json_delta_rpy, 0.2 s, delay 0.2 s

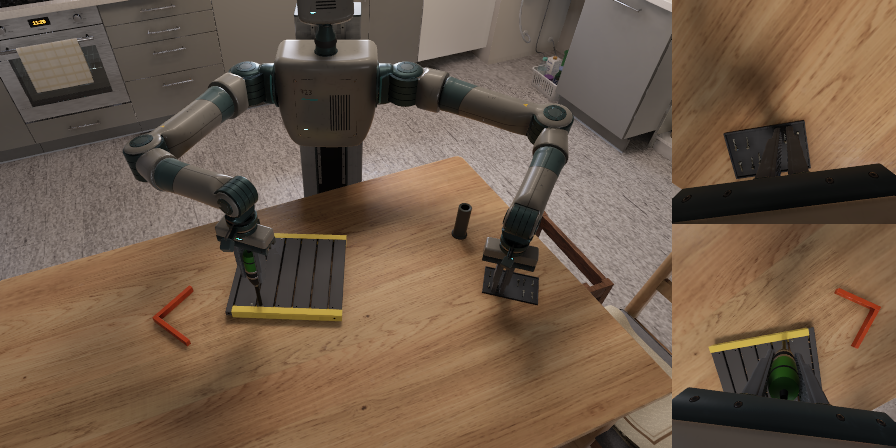R 662 -157 159, 0 0 -100, -34 -94 0, 37. L 580 490 16, 0 0 -100, -28 -96 0, 9. Base. Camera 1431 92 1114, -70 -4 -71, -4 100 -2

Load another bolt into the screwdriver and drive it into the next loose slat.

{"right": {"grip": 0.21}, "left": {"grip": 0.00}}
